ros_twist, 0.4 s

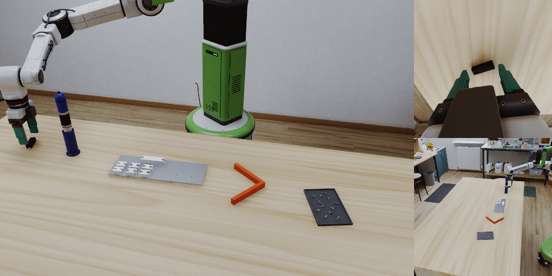R 921 43 40, 0 0 -100, 70 71 0, 69. Base. Camera 1153 1313 721, -55 -64 -53, -76 65 0

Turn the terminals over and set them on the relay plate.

twist: {linear: {x: -0.001, y: 0.002, z: -0.013}, angular: {x: 0.00, y: 0.00, z: 0.33}}
gripper: {position: 0.069}
cmd_vel: {linear: {x: 0.000, y: 0.000}, angular: {z: 0.000}}
